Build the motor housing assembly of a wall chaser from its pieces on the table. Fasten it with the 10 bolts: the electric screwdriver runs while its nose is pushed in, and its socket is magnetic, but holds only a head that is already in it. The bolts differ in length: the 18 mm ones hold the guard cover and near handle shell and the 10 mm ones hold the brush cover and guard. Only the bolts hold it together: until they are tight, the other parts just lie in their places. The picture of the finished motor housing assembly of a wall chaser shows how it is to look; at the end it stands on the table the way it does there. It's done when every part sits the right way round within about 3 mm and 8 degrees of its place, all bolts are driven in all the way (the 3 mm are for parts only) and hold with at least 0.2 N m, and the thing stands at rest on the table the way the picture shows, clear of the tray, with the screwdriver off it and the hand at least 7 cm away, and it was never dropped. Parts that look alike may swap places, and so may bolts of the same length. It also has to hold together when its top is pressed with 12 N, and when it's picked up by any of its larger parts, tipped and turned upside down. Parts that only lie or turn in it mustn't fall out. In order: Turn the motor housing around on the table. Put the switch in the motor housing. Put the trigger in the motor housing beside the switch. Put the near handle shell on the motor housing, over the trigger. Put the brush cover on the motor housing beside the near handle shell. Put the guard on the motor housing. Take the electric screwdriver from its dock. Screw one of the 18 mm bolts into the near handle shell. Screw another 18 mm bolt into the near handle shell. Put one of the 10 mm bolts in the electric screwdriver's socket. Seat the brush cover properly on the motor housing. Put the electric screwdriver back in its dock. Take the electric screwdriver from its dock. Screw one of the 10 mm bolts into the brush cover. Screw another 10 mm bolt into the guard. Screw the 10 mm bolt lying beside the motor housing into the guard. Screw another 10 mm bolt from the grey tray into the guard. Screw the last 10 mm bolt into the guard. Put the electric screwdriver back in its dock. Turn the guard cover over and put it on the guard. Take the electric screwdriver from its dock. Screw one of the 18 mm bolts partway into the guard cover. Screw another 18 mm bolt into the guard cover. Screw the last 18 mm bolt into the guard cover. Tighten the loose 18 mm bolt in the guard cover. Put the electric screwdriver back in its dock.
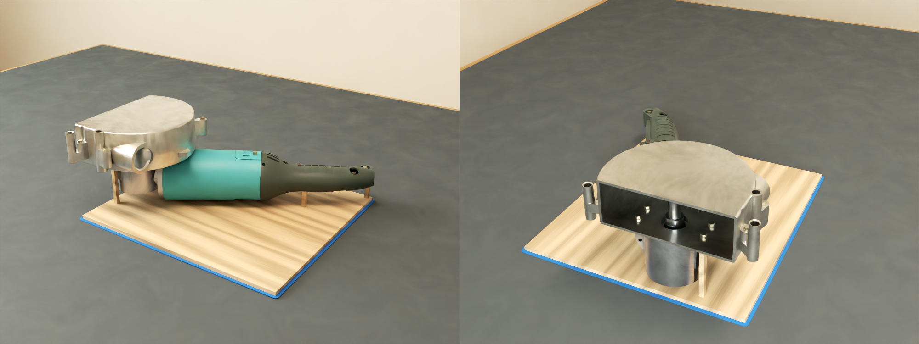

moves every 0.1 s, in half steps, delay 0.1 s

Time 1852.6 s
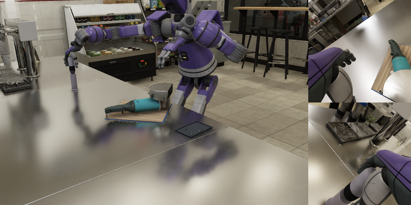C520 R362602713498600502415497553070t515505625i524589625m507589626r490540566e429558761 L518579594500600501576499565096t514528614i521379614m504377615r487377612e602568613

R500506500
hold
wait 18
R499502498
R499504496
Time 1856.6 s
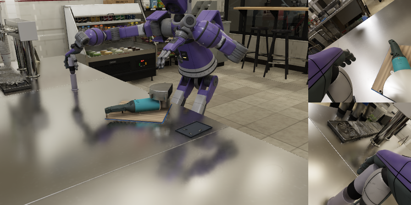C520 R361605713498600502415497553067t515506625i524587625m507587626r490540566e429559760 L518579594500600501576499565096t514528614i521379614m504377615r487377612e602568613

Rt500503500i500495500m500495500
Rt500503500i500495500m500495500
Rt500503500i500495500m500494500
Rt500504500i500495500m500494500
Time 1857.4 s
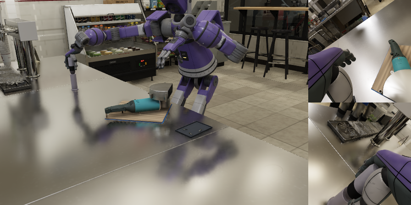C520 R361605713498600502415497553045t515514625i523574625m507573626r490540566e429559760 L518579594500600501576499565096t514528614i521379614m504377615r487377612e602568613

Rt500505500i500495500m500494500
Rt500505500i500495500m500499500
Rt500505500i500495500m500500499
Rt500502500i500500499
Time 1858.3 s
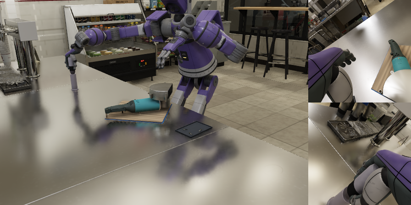C520 R361605713498600502415497553029t515523624i524567625m506567625r490540563e429559760 L518579594500600501576499565096t514528614i521379614m504377615r487377612e602568613

hold
Rt502530490r500500497
Ri497485495
Rr500501497
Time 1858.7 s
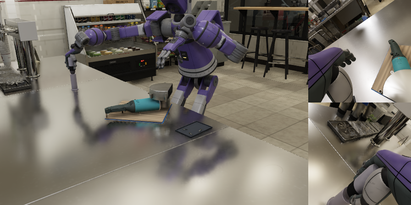C520 R361605713498600502415497553029t515522624i524566626m506567626r490540560e429559760 L518579594500600501576499565096t514528614i521379614m504377615r487377612e602568613

hold
Rt503530490r500501498
Rr500501499
Rr500501499
Rr500501499
Rr500501499
hold
hold
Ri498484495
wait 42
Ri498484494
hold
hold
Rm499485495
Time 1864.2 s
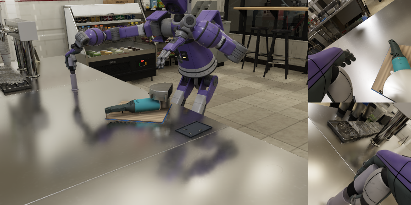C520 R361605713498600502415497553029t515523624i524567625m506567626r490543556e429559760 L518579594500600501576499565096t514528614i521379614m504377615r487377612e602568613

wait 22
Ri497483495
hold
hold
hold
Rt502530490
hold
hold
Rm500485494
hold
Lt501499501i499501502m500506501r500501500
Lt503495504i497506505m500529503r500520506
Lt502490507i495512508m501565485r500559498
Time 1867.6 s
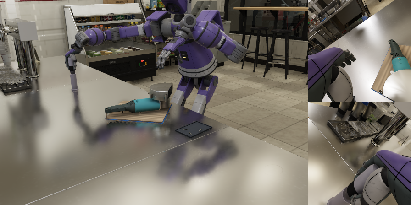C520 R361605713498600502415497553029t515523624i524567625m506567626r490543556e429559760 L518579594500600501576499565096t515527614i520379615m504382616r487379612e602568613

Lt499487508i496514508m502565466r502573472
Lt501490505i497510505m501541463r503553454
Lt500494503m501514478r503522463
Lt500498501m501503491
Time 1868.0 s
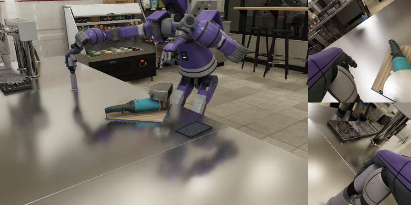C520 R361605713498600502415497553029t515523624i524567625m506567626r490543556e429559760 L518579594500600501576499565076t516514622i515393623m506454583r489457579e602568613

Lm501502493r500501493
Lt499499500r500500495
hold
hold
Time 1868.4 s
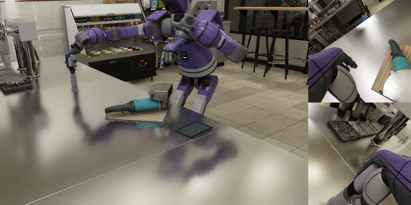C520 R361605713498600502415497553029t515523624i524567625m506567626r490543556e429559760 L518579594500600501576499565072t515512623i515394624m507456574r490460567e602568613

hold
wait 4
Lt500498501i500501500
R500486500 L503504490501494502500t500488502i500506502
R499466503 L509510478501486504500t500484501i500511502
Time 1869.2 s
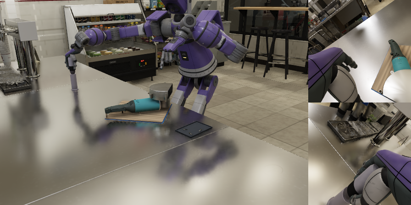C520 R361605713498600502415497553029t515523624i524567625m506567626r490543556e429559760 L518579594500600501576499565071t515512623i515395624m507457574r490460566e602568613

R499434503498500501500 L516516462502476506500t500487498i500515499
R499406504 L522522449502466510500t500491493i500512496
R501392502498500501500 L525528440502458512500t501491487i500509490
R505392496498500501500 L525532435503456514500t501490485i501510484
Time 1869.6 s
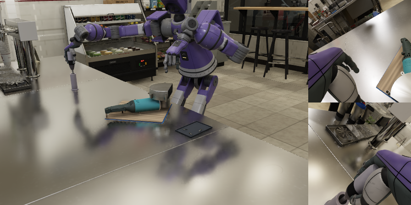C520 R361590714497600501415497553029t515522624i524566625m506567626r490543556e428554760 L522583585494600502560502580043t515493620i515413622m507457574r490460566e607570615

R521410482498488501500 L525534433503454514500t501491489i501510487
R545436466498470501500e502478516 L523536434502452512500t501488494i501510493
R566462454500454500500 L523534436502452512500t501490498i501510498
R579480443502444499500 L525532435503454514500t501489500i501512500
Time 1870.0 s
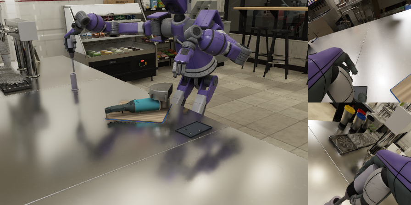C520 R368573709497600499408497540029t515522624i524566625m506567626r490543556e428550762 L526591570484599501528504596022t517479607i516427608m507457574r490460566e608573616

R584488439501442497500 L527532435503454514500t501493500i502511500
R590486437501440497500 L526538431502452512500i501505500
R589486442499440498500 L522546437502456512500t500496500i500504500e484516502
R589486442499438498500 L520554444502460510500t499502499i500502499
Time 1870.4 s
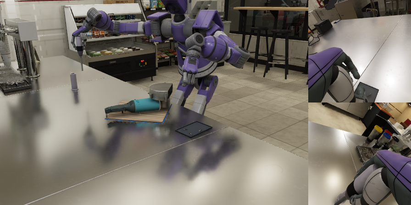C520 R386570696497600500400497497029t515522624i524566625m506567626r490543556e429550766 L532598556475597496494502600008t518470607i518438608m507457574r490460566e606577617

R588486442501440497500t503530490 L518564455501468508500t500499498i501508497m500500498r500500498
R580488441501442497500 L510574469500478506500t501493495i502512494m500500497r500500497
R577488438501440496500e496496484 L504582482501486504500t501488495i502512494m500500497r500500497
R581490436499440496500 L500586494t501490496i501507497m500500497r500500497
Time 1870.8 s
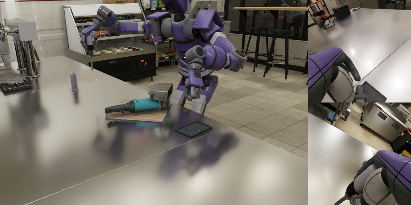C520 R405568683498600500411498454029t515522624i524566625m506567626r490543556e429549764 L535613547470595492472499596000t518465603i520448603m507457571r490460564e602582619

R584490437499442498500 L498582501498498501500t499503504i498490505m499500502r500500503
R587490440501442497500 L499578503
R575486449499450498500e492498467 L498562501r500500503
R556490460499460498500 L502548499t500502501m500500502e497518503
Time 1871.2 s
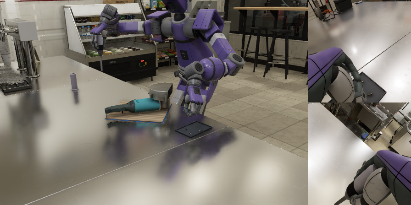C520 R423565671499600500439499421029t515523624i524566625m506567626r490543556e427549757 L534630546470595492471499596001t517465606i518441607m506457573r490460566e601589622

R530494478499476498500 L502526499
R514494491
Ri497483494 L499506503
R500498500
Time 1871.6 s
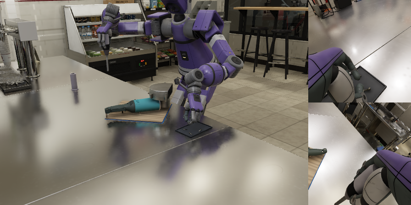C520 R429565667500600500452500413029t515523624i524566625m506567626r490543556e427549755 L535635546470595491471499596003t517466606i518440607m506457574r490460566e601589622

Ri498483494
hold
hold
hold
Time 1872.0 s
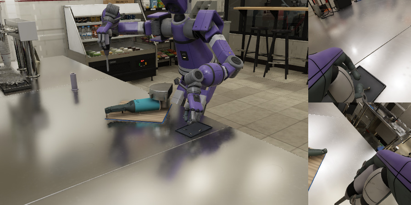C520 R429565666500600499451500413029t515522624i524566625m506567626r490543556e427549755 L535635546470595491471499596003t517466606i518440607m506457574r490460566e601589622

hold
hold
hold
Rm500486495
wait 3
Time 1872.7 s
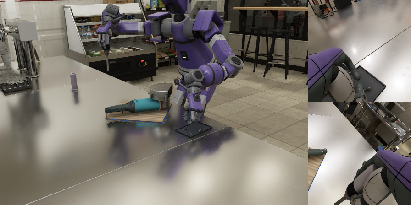C520 R429565666500600499451500413029t515522624i524566625m507567626r490543556e427549755 L535635546470595491471499596003t517466606i518440607m506457574r490460566e601589622

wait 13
Rt504530490
hold
L497514499
Rt503530490 L494532496500498500500
L494538496
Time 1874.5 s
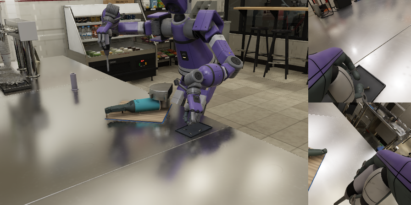C520 R429565667500600499451499413029t516522625i524566625m507567626r490543556e427549755 L534637546470595491471499596003t517466606i518440607m506457574r490460566e600590622

L499530498
L502520499
L502510499
Rt502530490 L500504500
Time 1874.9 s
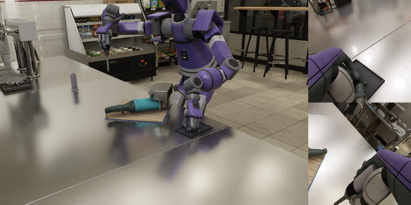C520 R429565666500600499451500413029t516522625i524566625m507567626r490543556e427549755 L534643545470595491470499595003t517466606i518440607m506457574r490460566e598592623

L500504500
hold
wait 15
L498500501
L496502501
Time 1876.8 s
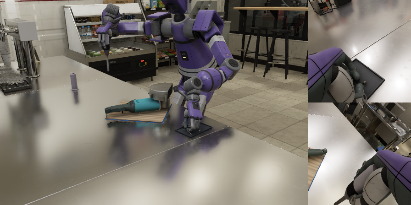C520 R429565666500600499451500413029t516522624i524566625m507567626r490543556e427549755 L534644545470595491470499595003t517466606i518440607m506457574r490460566e598593624

hold
hold
hold
L500502500
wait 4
Le491520512
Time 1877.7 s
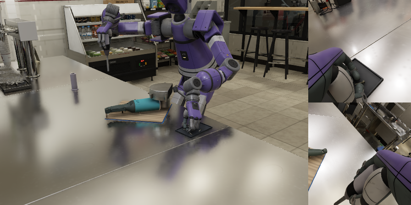C520 R429565666500600499451500413029t516522624i524566625m507567626r490543556e427549755 L533644545470595491470499595002t517466606i518440607m506457574r490460566e597593624

Lt500501501
Lt500498500i500501500
Lt500495500i501504500
L502496499t500496500
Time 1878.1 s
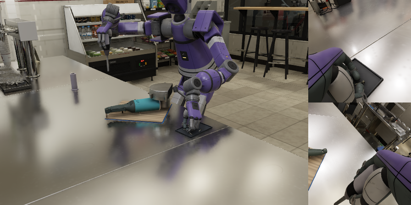C520 R429565667500600499451500413029t516522624i524566625m507567626r490543556e427549755 L533644545470595491470499595001t518465606i518440608m506457574r490460566e596595625

Li500505500
L500504500t500499500i500504500
Lt500499500i500504500
Lt500497500i501504500
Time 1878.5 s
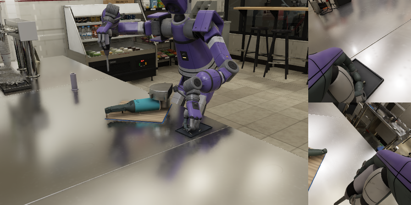C520 R429565666500600499451500413029t516522624i524566625m507567626r490543556e427549755 L533644545470595491470500595000t518461606i519446608m506457574r490460566e596595625

L500496500t500497500
L500502500t500500499i500501500
Lt501496497i501505496m500500498r500500498
Lt501492495i501508494m500500497r500500497
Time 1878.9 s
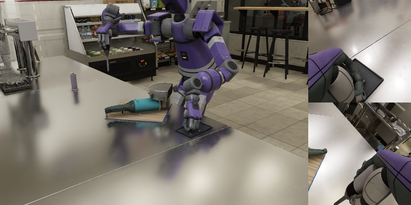C520 R429565666500600499451500413029t516522624i524566625m507567626r490543556e427549755 L533644545470595491470500595000t518461606i519448608m506457574r490460566e596595625

Lm500500497r500500497
Lt501490495i501509495m500500497r500500497
Rt502530490 Lt501490494i502509494m500500497r500500497
Lt501489494i501510494m500500497r500500497
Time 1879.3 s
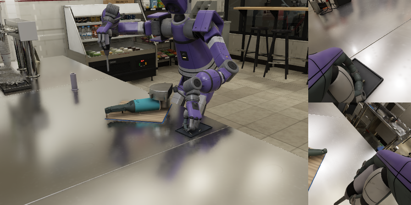C520 R429565667500600499451500413029t516522624i524566625m507567626r490543556e427549755 L533644545470595491470500595000t518460606i520448608m506457570r490460562e596595625

Ri497483494 Li501511493m500500497r500500497e477532523
Lt502488493m500500497r500499497
Lm500500497
Lt503488493m500500497r500499498
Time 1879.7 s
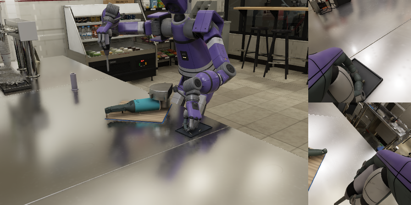C520 R429565667500600499451500413029t515522624i523566625m507567626r490543556e427549755 L533644545470595491470499595000t517460606i519448608m506457566r490459558e593599628

Lm500499498r500499498
hold
Lm500499499r500499499
Lm500499499
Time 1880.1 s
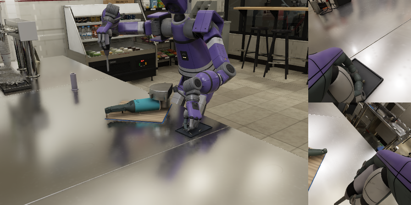C520 R429565667500600499451500413029t515522624i523566625m507567626r490543556e427549755 L533644545470595491470500595000t517460606i519448608m506455563r490457556e593599628

hold
hold
hold
hold
hold
hold
hold
hold
hold
hold
hold
hold
hold
hold
hold
Rt502530490
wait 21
R501498497502502499500 L500500500
R505500485500510494500 L501490502
R511502472499518485500 L501476502
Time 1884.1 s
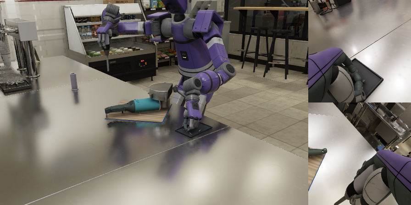C520 R429565665502600499448501414029t515522624i523566625m507567626r490543556e427549753 L533644546470595491470500595000t517460606i519448608m506455563r490457556e594599628

R519504459500528477500 L498456501
R523506447498536471500 L497434499
R522508439498540467500 L500416500
R522508437498542467500m499485494 L501404502502502499500
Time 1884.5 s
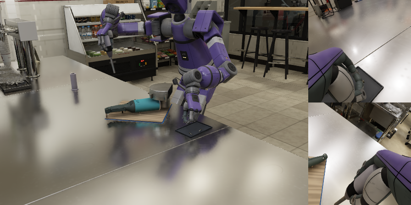C520 R434566656520598496433511427029t515522624i523566625m507567626r490543556e427550744 L533633546470595491470500595000t519460606i519448608m506455563r490457556e595597627

R522506437496542467500 L493404509503508501500
R522504437496542467500 L479410518507516506500
R522506439498542467500 L456430531510528511500e495476481
R523508440498542467500 L436450540514540514500
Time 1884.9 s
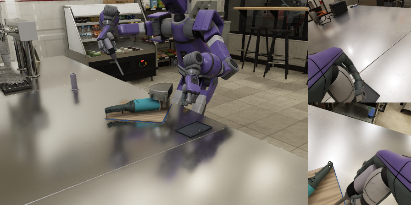C520 R440568641542590485418530451029t515522624i523566625m506567626r490543556e428551729 L530613549467594496478496598000t519460606i519448608m506455563r490457556e595592622

R525510440498542465500 L424466547517548517500
R525510442496542467500 L422478550518550519500
R525510442496542467500 L422482554518552521500
R524508442496542467500e517508460 L421484559518552521500
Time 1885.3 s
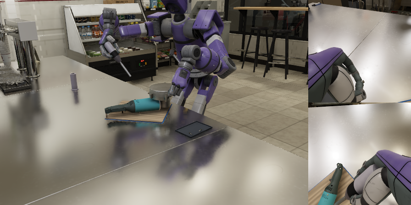C520 R446570628557576468418552477029t514523624i523566625m506567626r490543556e432554717 L513606560458588521514484598000t519460606i519448608m506455563r490457556e591589620

R525510442498542465500 L419484557518552521500
R528510443498540467500t504530490 L420488555518550519500
R531512444498536471500 L422488554518550519500
R529512451498528477500 L428490554518548519500
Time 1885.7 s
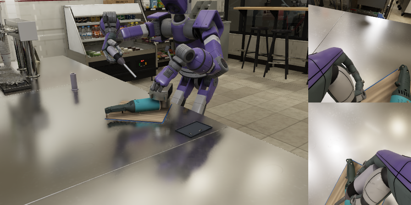C520 R452572614562560449430572500029t515523624i523566625m506567626r490543556e437556708 L496602574459577548553477582000t519460606i519448608m506455563r490457556e580589618

R522512468498514488500 L443490542513538517500
R515512482 L458490530509526512500
R507508491 L478494516504514505500
R503502497 L494498507503504501500
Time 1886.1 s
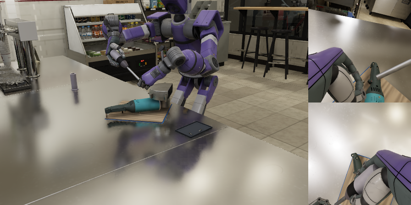C520 R456575607561555443436577506029t515523624i523566625m506567626r490543556e441559702 L484599582466569564574478563000t519460606i519448608m506455563r490457556e567586618

R502500499
R500500500 Lt501488492
hold
hold
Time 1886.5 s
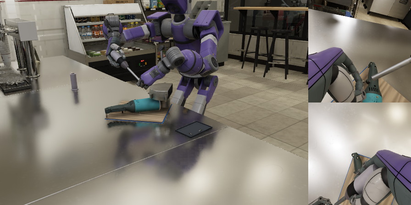C520 R456575607561555443436577505029t515523624i523566625m506567626r490543556e441559702 L484599582466568565574477563000t519460606i519448608m506455563r490457556e567586618

hold
hold
hold
hold
hold
hold
L500500500
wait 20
Rt503529490
hold
hold
hold
hold
hold
hold
hold
hold
hold
hold
Lt500488492
hold
R502498499
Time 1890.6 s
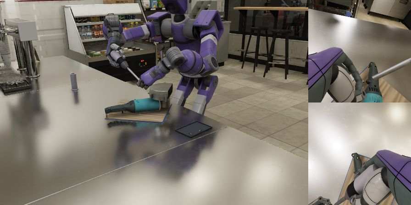C520 R456575607561555443436577505029t515523624i523566625m506567626r490543556e441559702 L484600582466568565574477563000t518460606i519448608m506455563r490457556e567586618

R504500494
R507502491
R507502491
R505502492t503529491
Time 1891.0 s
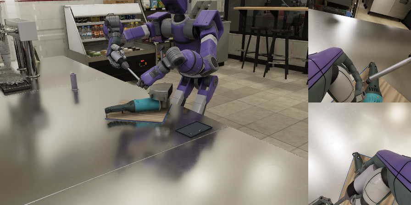C520 R458576605561555443436577505029t515523624i523566625m506567626r490543556e442559701 L484600582466568565574477563000t518460606i519448608m506455563r490457556e567586618

R506502493
hold
R502500499 L500498500
L500500500
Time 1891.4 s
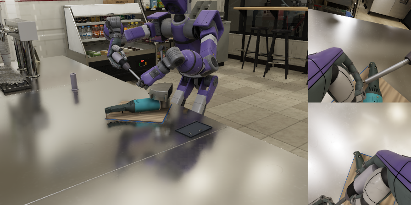C520 R458576604561555443436577505029t515523624i523566625m506567626r490543556e442560700 L484599582466568565574477563000t518460606i519448608m506455563r490457556e567586618

hold
R500498500
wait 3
L500498500
hold
hold
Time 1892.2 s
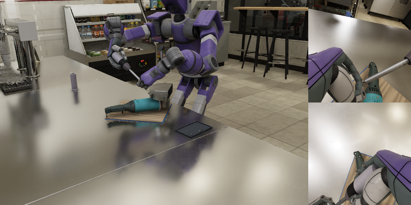C520 R459576604561555443436577505029t515523624i523566625m506567626r490543556e443560700 L484599582466568565574477563000t518460606i519448608m506455563r490457556e567586618

L501500502
hold
L502500499
hold
L500498500
Rm500484493
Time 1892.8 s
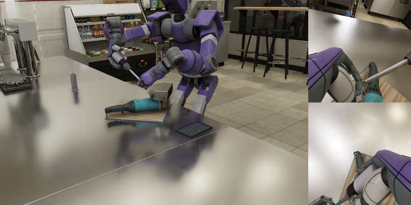C520 R459576604561555443436577505029t515523624i523566625m506567626r490543556e443560700 L485599582466568565574477563000t518460606i519448608m506455563r490457556e567586618

hold
hold
hold
hold
hold
